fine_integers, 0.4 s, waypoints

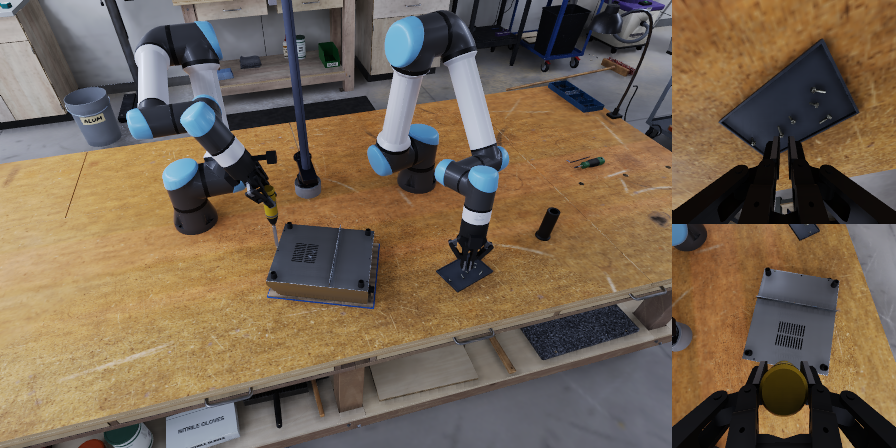R 345 -162 284, 9 47 -88, 98 -20 0, 36. L 535 381 57, 22 -8 -97, 35 94 1, 9. Camera 1235 -184 999, -71 17 -69, 25 97 -2
34486,-16155,28400,-21430,-17549,-5452,3599,53455,38083,5749,5123,28638,-521,872

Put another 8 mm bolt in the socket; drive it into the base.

34475,-16176,28500,-21431,-17551,-5444,2622,53264,38267,5897,11674,27150,-1200,936
